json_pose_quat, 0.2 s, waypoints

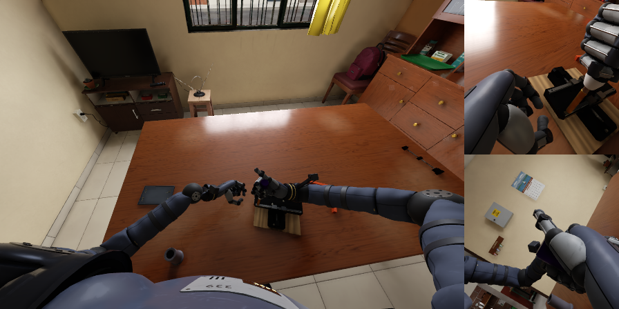R 358 -21 220, -74 62 26, 65 75 10, 0, tips 64 97 78, 21 33 76, 5 30 67, -11 28 62, -27 35 69. L 408 8 71, -21 -76 -61, -97 26 0, 3, tips 17 -34 107, 18 -60 108, 6 -43 74, -10 -41 66, -21 -39 59. Base. Head 9 50. Camera 126 13 693, 63 10 -77, 16 -99 0
{"right": {"position": [0.358, -0.021, 0.220], "rotation": [0.731, -0.178, -0.583, -0.305], "gripper": 0.000, "thumb": [0.064, 0.097, 0.078], "index": [0.021, 0.033, 0.076], "middle": [0.005, 0.030, 0.067], "ring": [-0.011, 0.028, 0.062], "little": [-0.027, 0.035, 0.069]}, "left": {"position": [0.408, 0.008, 0.071], "rotation": [0.349, 0.546, -0.713, 0.268], "gripper": 0.003, "thumb": [0.017, -0.034, 0.107], "index": [0.018, -0.060, 0.108], "middle": [0.006, -0.043, 0.074], "ring": [-0.010, -0.041, 0.066], "little": [-0.021, -0.039, 0.059]}, "base": [0.000, 0.000, 0.000], "head": [0.163, 0.873]}

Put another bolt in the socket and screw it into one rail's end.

{"right": {"rotation": [0.733, -0.178, -0.581, -0.305], "thumb": [0.064, 0.095, 0.079], "index": [0.021, 0.033, 0.070], "middle": [0.005, 0.032, 0.061], "ring": [-0.012, 0.030, 0.057], "little": [-0.027, 0.036, 0.066]}, "left": {"little": [-0.021, -0.039, 0.060]}, "head": [0.161, 0.873]}
